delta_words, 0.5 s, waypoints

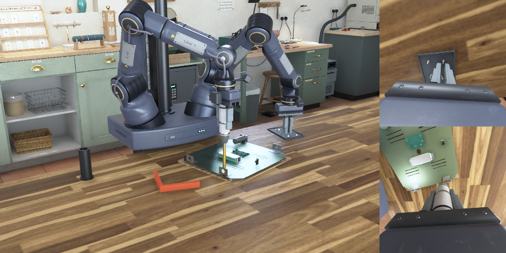R 107 424 1331, 0 100 0, 55 0 -83, 35. L 414 586 1731, -1 100 0, -99 -1 -17, 9. Base. Camera 614, -1 31 95, 100 2 0

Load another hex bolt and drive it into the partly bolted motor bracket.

R left 2 down 2 near 2 close 35 L down 8 open 1 B500500500
